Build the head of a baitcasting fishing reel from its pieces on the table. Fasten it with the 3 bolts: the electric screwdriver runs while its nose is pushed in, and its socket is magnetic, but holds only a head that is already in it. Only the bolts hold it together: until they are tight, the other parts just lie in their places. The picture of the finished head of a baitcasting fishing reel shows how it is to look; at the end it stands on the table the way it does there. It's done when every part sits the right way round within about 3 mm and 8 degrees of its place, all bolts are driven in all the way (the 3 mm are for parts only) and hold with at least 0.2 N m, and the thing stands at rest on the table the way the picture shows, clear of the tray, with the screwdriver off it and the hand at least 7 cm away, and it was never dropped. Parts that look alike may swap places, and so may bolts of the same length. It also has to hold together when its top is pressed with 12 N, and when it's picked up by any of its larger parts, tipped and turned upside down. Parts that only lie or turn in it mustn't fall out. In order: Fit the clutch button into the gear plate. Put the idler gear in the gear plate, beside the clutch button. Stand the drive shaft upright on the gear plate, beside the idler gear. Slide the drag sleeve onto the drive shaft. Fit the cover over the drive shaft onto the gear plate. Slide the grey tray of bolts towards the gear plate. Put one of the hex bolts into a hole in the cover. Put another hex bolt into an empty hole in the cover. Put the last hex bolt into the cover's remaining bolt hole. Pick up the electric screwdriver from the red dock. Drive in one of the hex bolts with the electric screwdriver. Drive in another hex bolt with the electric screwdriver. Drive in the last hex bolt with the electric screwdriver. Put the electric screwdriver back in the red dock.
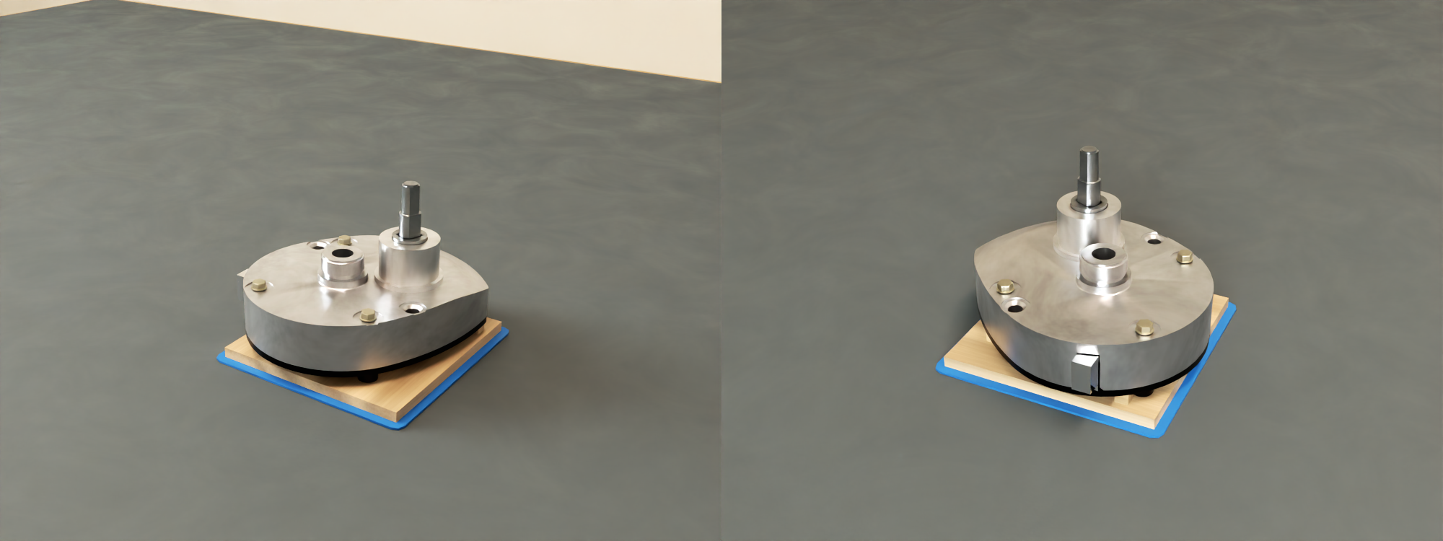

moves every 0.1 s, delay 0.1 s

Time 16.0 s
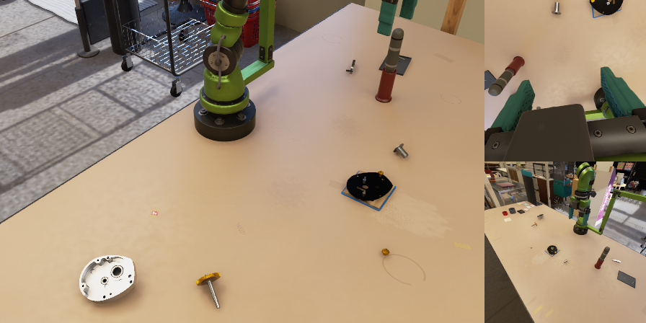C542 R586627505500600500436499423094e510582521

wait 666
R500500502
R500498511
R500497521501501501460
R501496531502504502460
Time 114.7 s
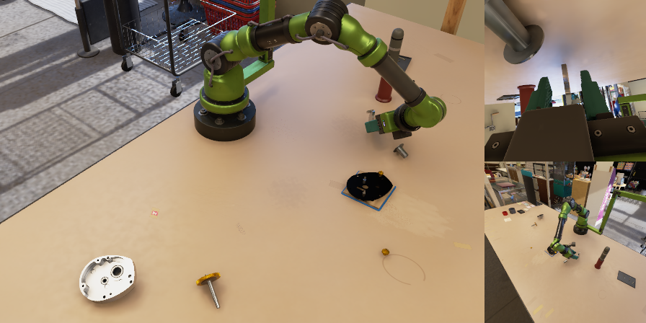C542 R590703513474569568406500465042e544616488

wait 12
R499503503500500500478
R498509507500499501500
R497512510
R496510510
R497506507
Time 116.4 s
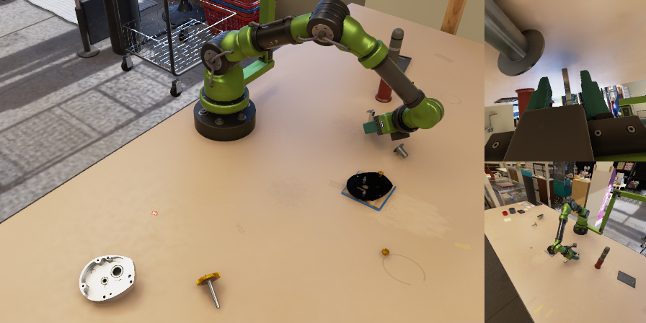C542 R590706516473568568407499464040e546618489

hold
R500501500
R500500500500500500480
R500500500
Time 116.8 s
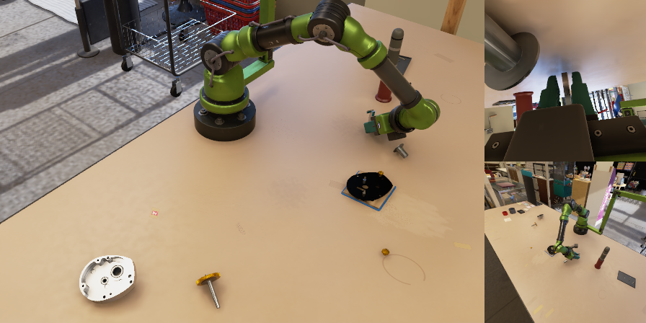C542 R589707518473568568407499464020e546618489

hold
hold
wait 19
R500498500
R500488500
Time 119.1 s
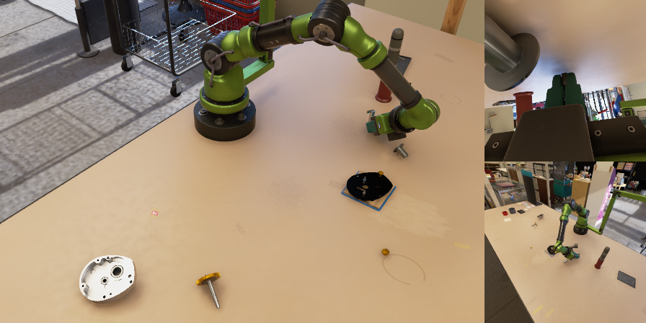C542 R589707518473568568407499464007e546618489

R500479498499502500500
R499476491494509498500e480473503
R498478484489518497500
R498483481485525497500
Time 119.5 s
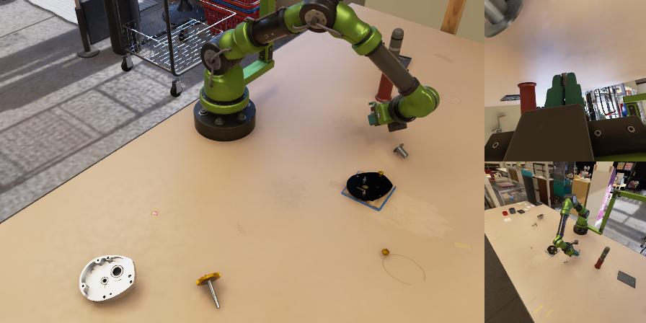C542 R589699515481573566404499473007e541611491

R498488479483528499500
R497491478482529501500
R496493477482529502500
R495494475482529504500
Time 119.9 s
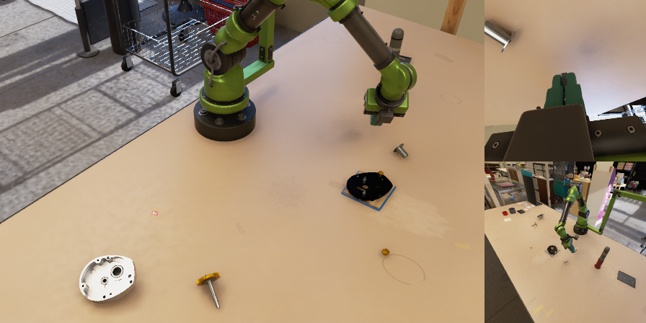C542 R587694506506588546401499516007e529595499

R493495475483529506500
R492497475484529508500
R491498474485529510500
R490499474486529512500
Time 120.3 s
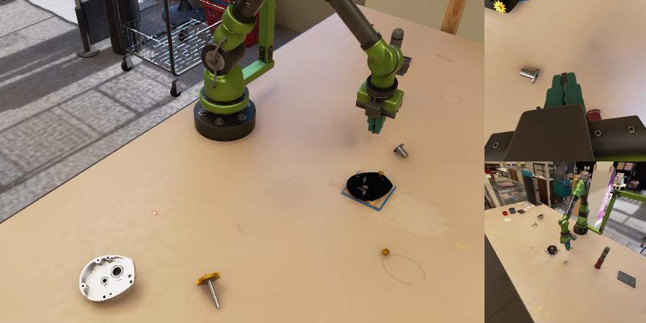C542 R584692495511598518418499558007e522588510

R489499475487530513500
R488499476488530515500
R488499476490529516500
R487500477492529517500
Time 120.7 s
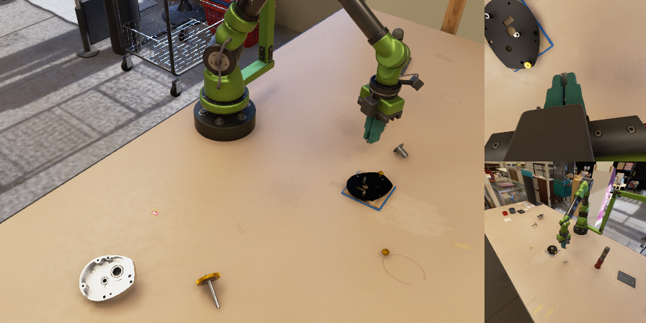C542 R579691483494600497452499588007e526589516

R487501479494530517500
R487501480496529517500
R487501481498529518500
R487501482500529518500
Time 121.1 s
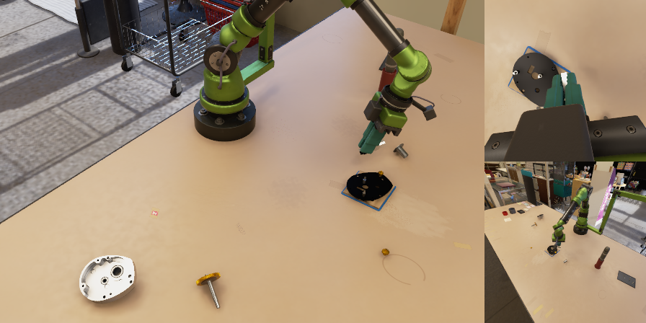C542 R573691474466594498495500600007e537596515

R488501483502529518500
R490502485504528517500
R491504487506526515500
R491506487506522512500
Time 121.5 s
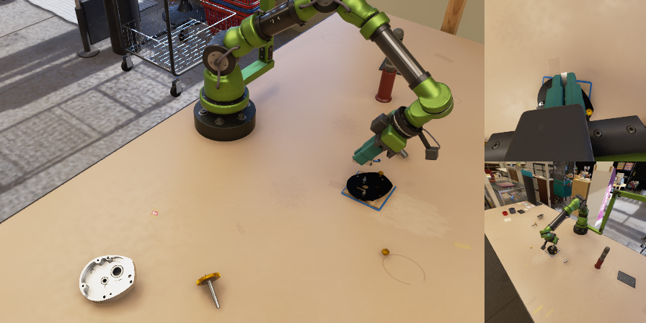C542 R568692467446582521538501593007e548610506

R493510488505518509500
R496514491504510505500
R498515495502504502500
R499509499
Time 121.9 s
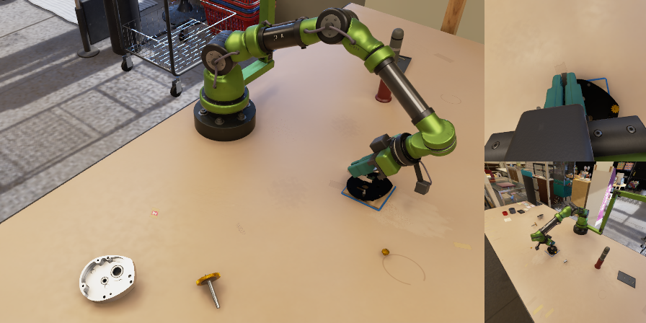C542 R566697462444573539557500582007e552623494

hold
hold
hold
hold
hold
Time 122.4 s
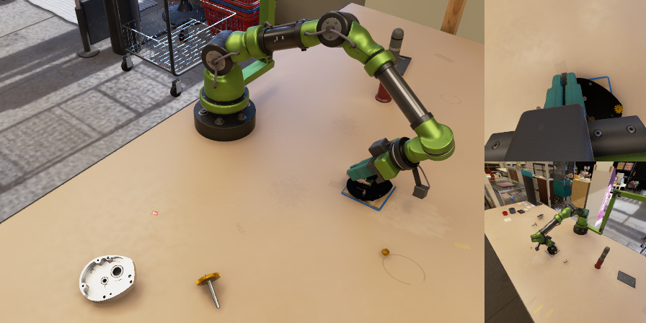C542 R566699462444573539558500582007e552624494

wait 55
R500501500
R501503500501501500500
R501504500
R500505500
R500505500
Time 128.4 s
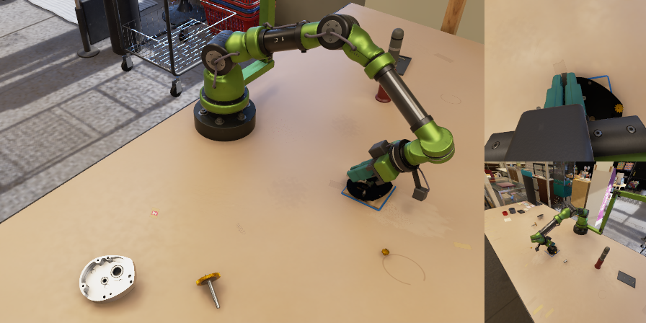C542 R566700462444573540558500581007e552625493

R500505500
R500506500
R500506500
R500504500
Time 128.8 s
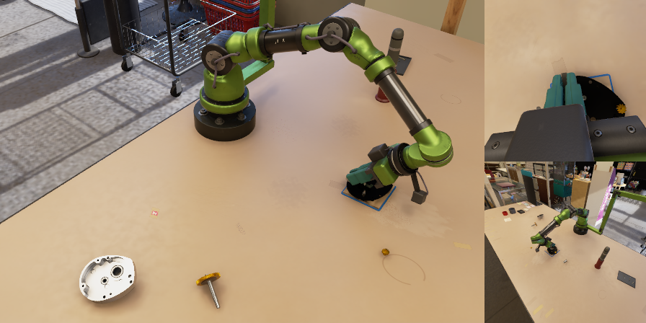C542 R566702462444573540558500581007e553626493

R500502500
R500501500
R500501500
hold
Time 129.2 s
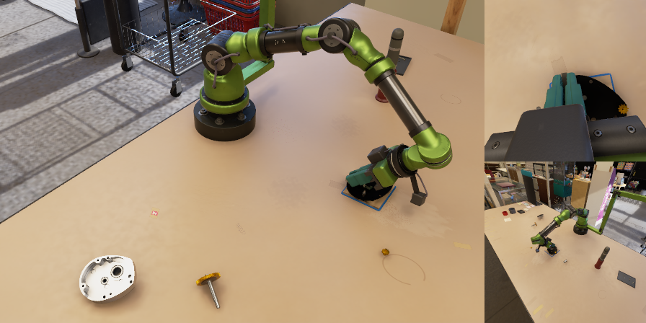C542 R566703462444573540558500581007e553627493

R500501500
R500501500
R500502500
hold
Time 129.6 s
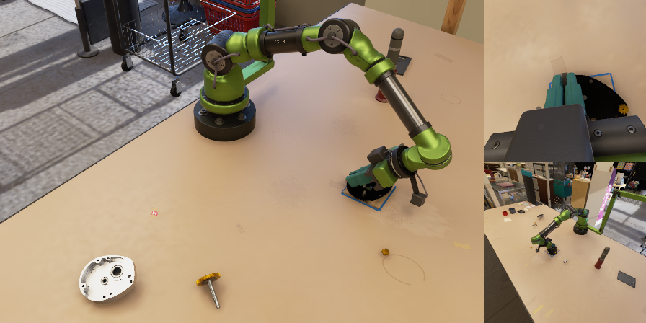C542 R566704462444573540558500581007e553627493

R500500500
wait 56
R499500500
R499500501
R498500501
hold
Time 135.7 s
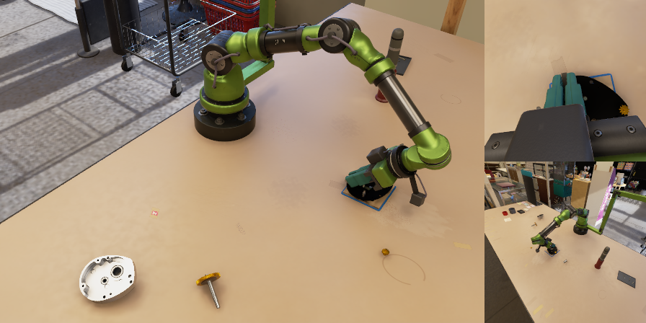C542 R565704462444573540558500581007e553627493

R499500501
R499500501
hold
hold
hold
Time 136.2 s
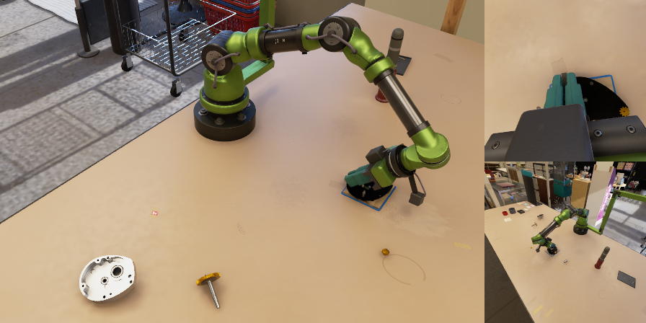C542 R565704462445573540558500581007e553626493

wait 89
R499500501500500500515
R499500501500500500509
hold
hold
hold
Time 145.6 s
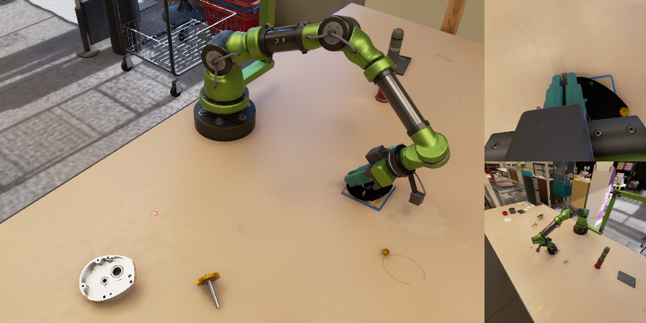C542 R565704463445573540558500581015e553626493

hold
R500498499
R500489499
R501482496499498499500
R502485485496492494500
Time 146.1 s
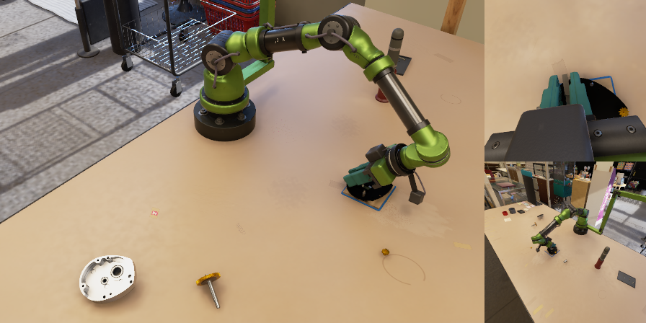C542 R565702462445573540558500581016e553625493

R504490474494486489518
R506495469492481485500
R507499468492479483500
R508500468493478481500
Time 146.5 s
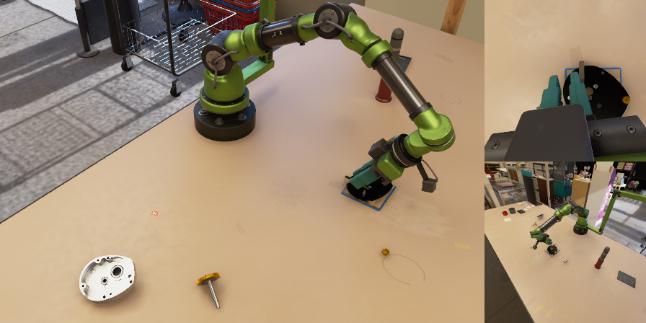C542 R566697453450584523541499591016e550619495

R508500469495477480500
R509499470497477480500
R508499470498478480500
R509499471500478480500
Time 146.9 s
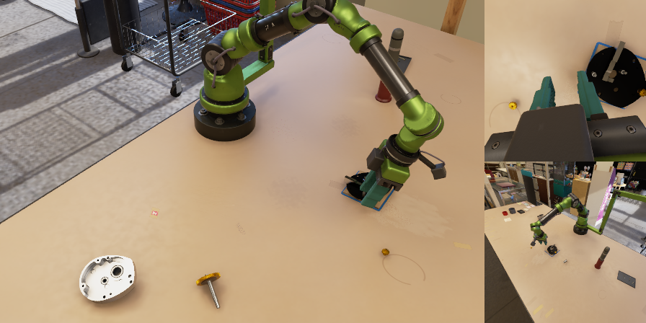C542 R570697439473596503508499600034e543610494

R510498472502478480500
R510498473503478480500
R509498474505478480500
R508498476506479482500
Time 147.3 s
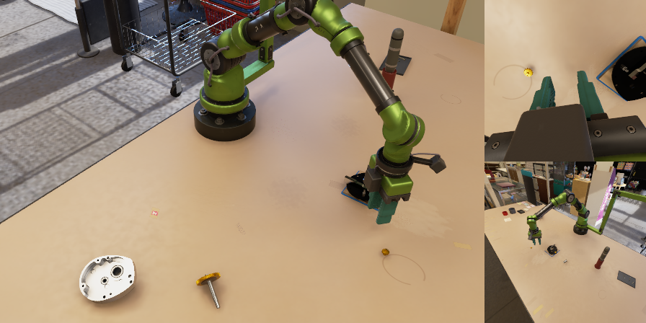C542 R574696427503600501474499596034e533607485

R507499479507482484500
R506502481507485487500
R504505482505488491500
R503509488503493495500
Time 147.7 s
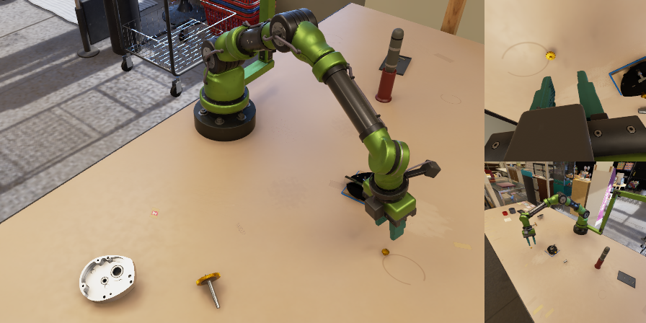C542 R577696417524596516448499585034e526615471

R501511494
R501508498500500499500
hold
R500500500
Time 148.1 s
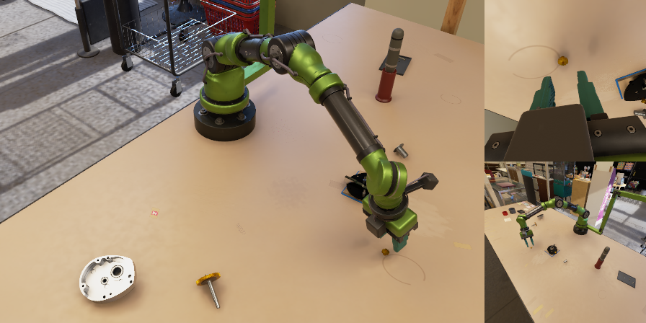C542 R578700413528594520443500582034e525622466

hold
hold
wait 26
R500501500500500500492
R499507500
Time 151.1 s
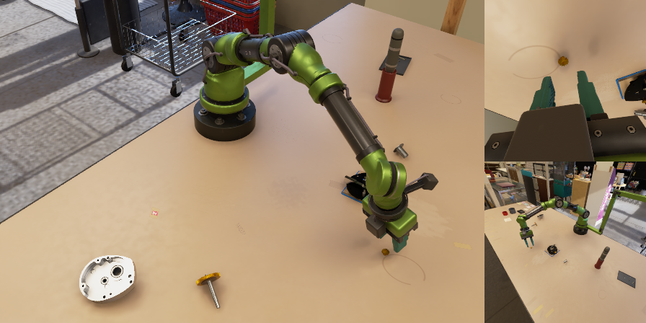C542 R578700413528594520443500582034e525622466

R499515500
R499518500
R500516500
R500511500
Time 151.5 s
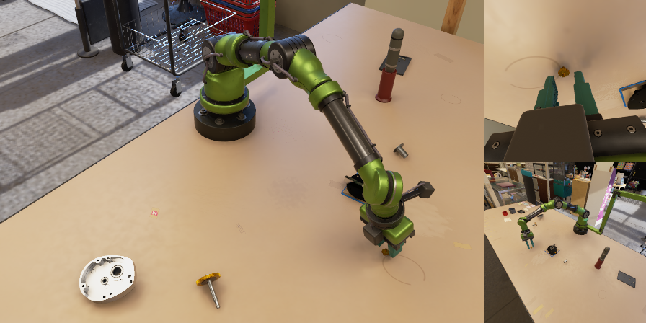C542 R578706413528594520443500582026e525624465

hold
hold
R500500500500500500474
hold
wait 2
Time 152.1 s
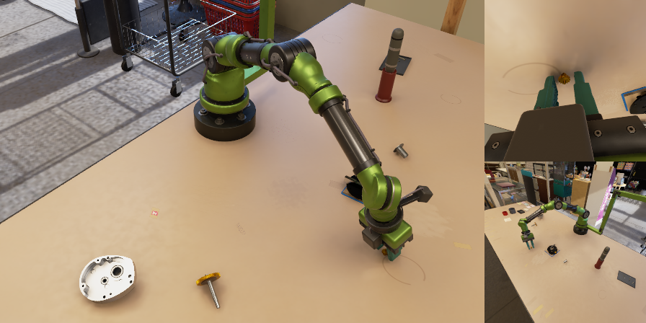C542 R578708414528594520443500582026e526625465

hold
hold
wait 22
R500497500
R500488500
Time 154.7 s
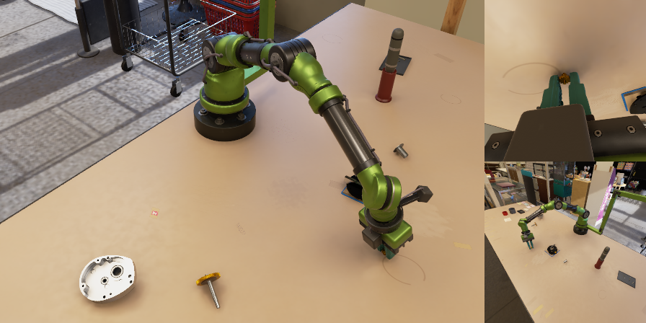C542 R578708414528594520443500582014e526625465

R500480502500497500500
R501480510500487500500
R502486518500476500500
R502491520500468500500
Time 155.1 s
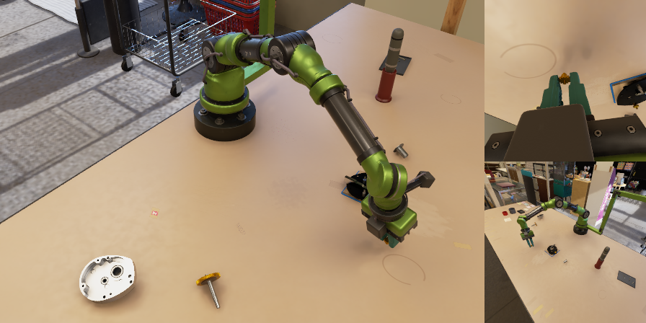C542 R578701416525594523432500573014e525622466

R501495519500464500500
R500498518500463501500
R500498517500462501500
R499499516501462500500
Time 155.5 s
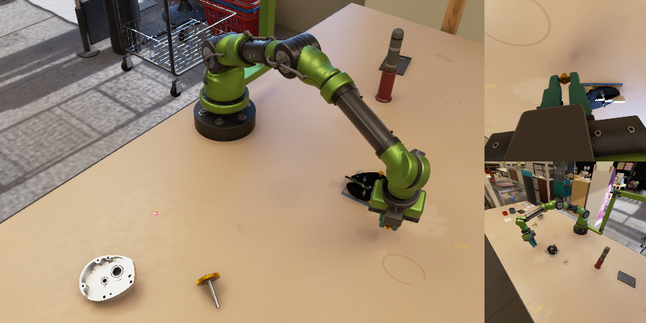C542 R579698425509594532404500527014e528625467

R499498516501462500500
R499499516500463500500
R500499515500463500500
R500499514500462500500
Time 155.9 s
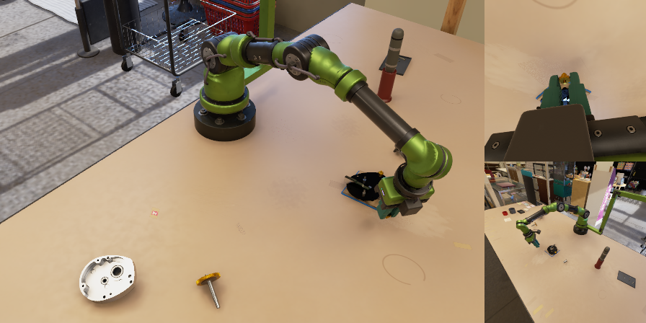C542 R578698432490594532404500471014e533627469

R500499514500462500500
R500499514500462500500
R501498513500462500500
R501498513500463500500
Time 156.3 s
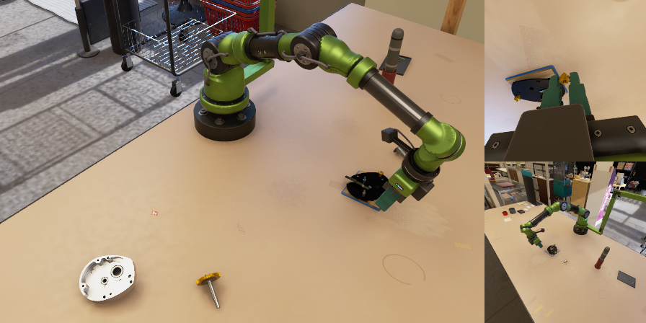C542 R578697438473594521437500423014e537623475

R501498513500463500500e499484512
R501498512500463500500
R502498513500463500500
R503499513500463500500
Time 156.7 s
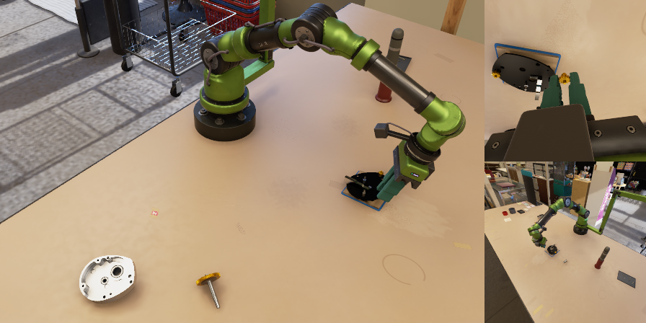C542 R579696443466594504489500401014e537616480

R504499513500463500500
R504499513500463500500
R504499513500463500500
R504499513500463500500
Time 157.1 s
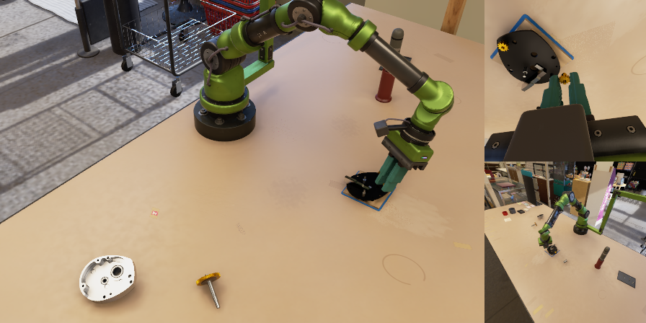C542 R581696449469594485545500411014e535608486

R505499513500463500500
R506499514500463500500
R506500514500464500500e486487505
R505500514500465500500
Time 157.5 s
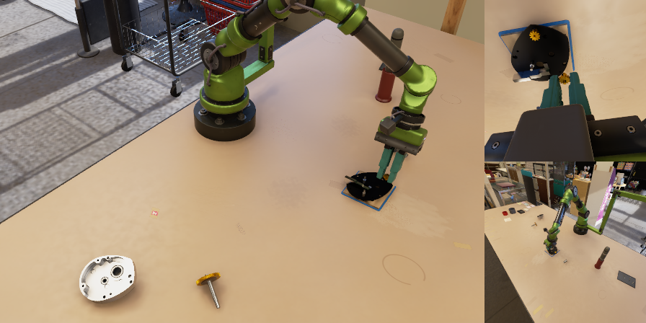C542 R583696455483594470587500450014e531601491

R505501514500467500500
R506503516500472500500
R505506515500478500500
R503511511500487500500
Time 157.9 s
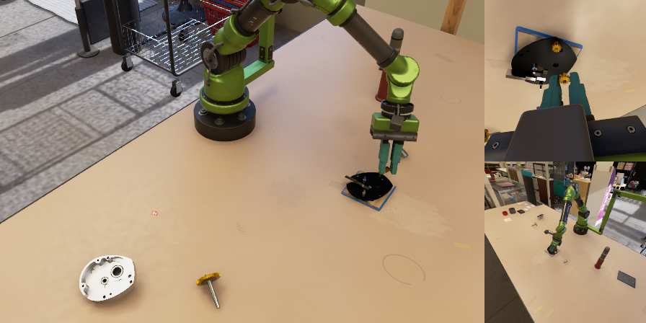C542 R586697462498594465600500495014e526596493

R501513506500495500500
R500509502
hold
R500500500
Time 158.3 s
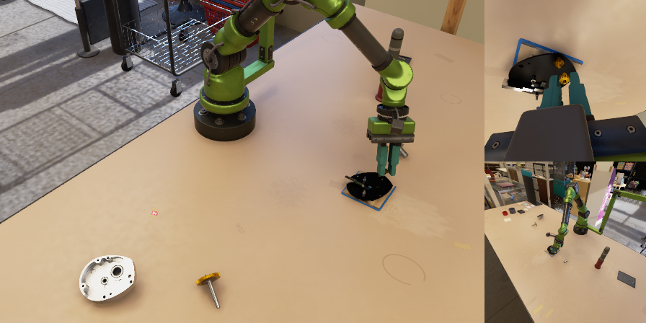C542 R586701464501594465600500503014e527597493

hold
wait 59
R500502500504500501500
R500506499509500502500
R499508499511500502500
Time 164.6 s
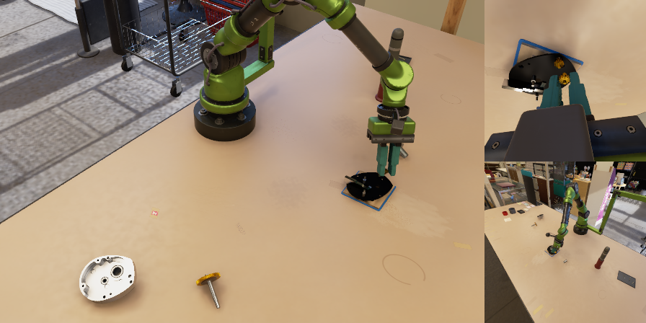C542 R586701464500595468600501503014e527597492

R499508500511500502500
R500506499507500502500
R500504499503500501500
R500502500
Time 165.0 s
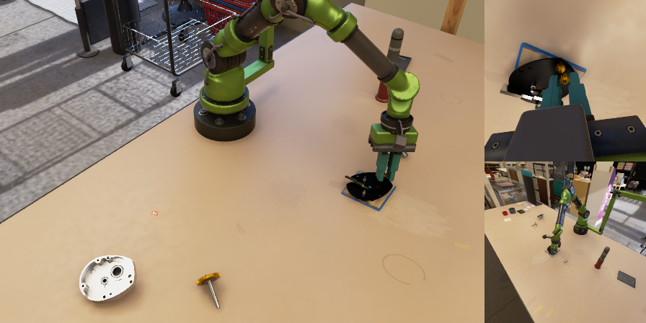C542 R586704464497598482600504503014e526601486

R500502500
hold
R500502500
R500501500497500499500
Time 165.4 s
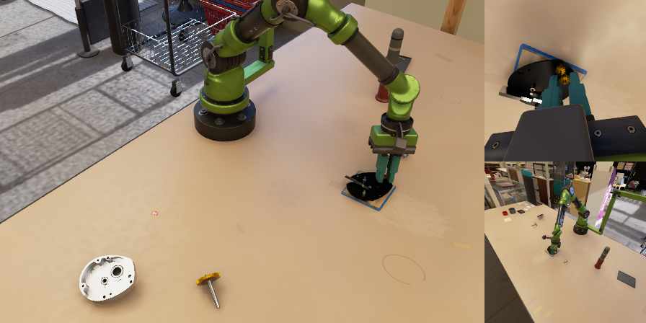C542 R586705464497598482600504503014e526602485

R500500501493500498500
R500500501490500498500
R500500501489500498500
R500500501492500498500
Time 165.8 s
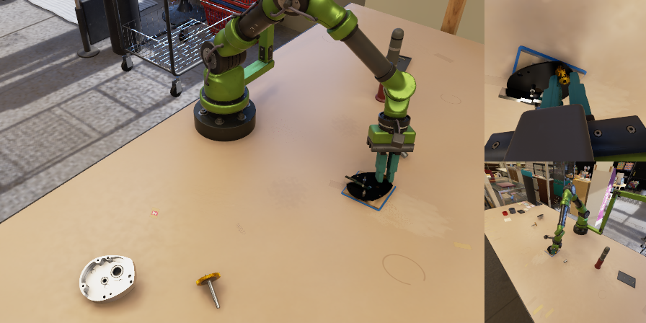C542 R586706464499596473600502503014e528600489

hold
hold
hold
hold
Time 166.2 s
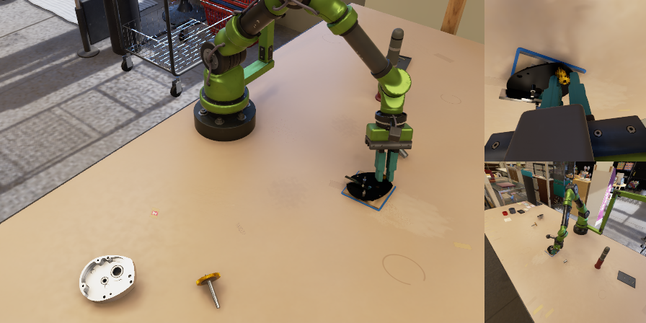C542 R586705464501594466600500503014e529599492

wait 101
R500500500500500500514
R500500500500500500507
hold
hold
hold
hold
hold
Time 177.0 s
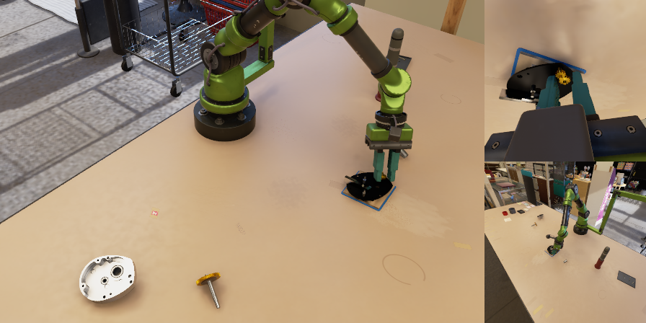C542 R586705464501594466600500503021e529599492

R499493500
R498483499500500500522
R490480492500503500500
R479482483501508500500
R469486476502517500500
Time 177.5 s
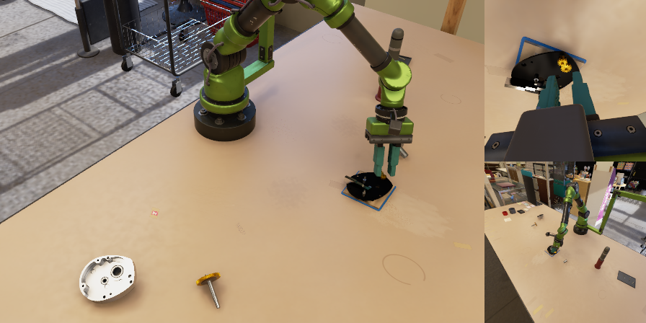C542 R584700463500594466600500501021e525596493

R462489472503526500500
R460492470504532499500
R459494470504534498500
R460495470504535498500e485501488
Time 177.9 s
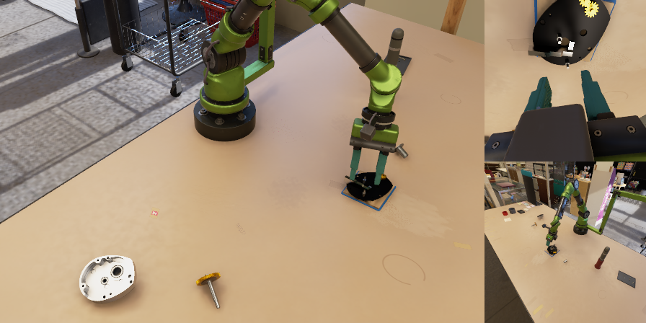C542 R568695451490596472594500466043e517593492

R460497469504536498500
R461499469503535497500
R461500470502535497500
R461500470502535497500
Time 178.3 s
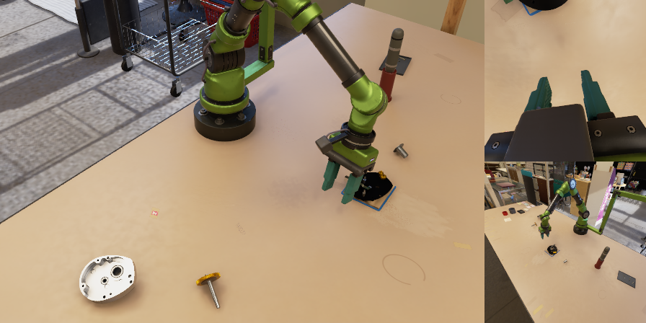C542 R551693438483597486563500422043e511593486

R462500469502535496500
R462500469501535496500
R462500469500535496500
R462501469500535496500
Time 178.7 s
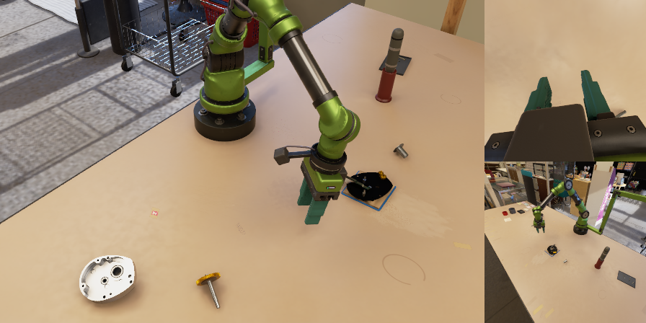C542 R533693424484599498513500401043e505596480

R462501469499535496500
R462501469498535496500
R462502468498535496500
R462503468498535496500
